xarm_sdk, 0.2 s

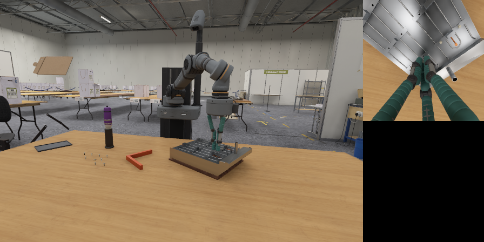R 608 324 851, 0 0 -100, -86 51 0, 6. Base. Camera 1297 303 1086, -97 -18 -19, -19 98 2
arm.set_servo_cartesian([608.2, 323.8, 850.8, 179.8, 0.1, -120.8])
arm.set_gripper_position(39)
base.move(0.0, 0.0, 0.0)

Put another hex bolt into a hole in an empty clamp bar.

arm.set_servo_cartesian([606.1, 323.0, 849.8, 179.8, 0.2, -120.9])
arm.set_gripper_position(1)
base.move(0.0, -0.2, 0.0)
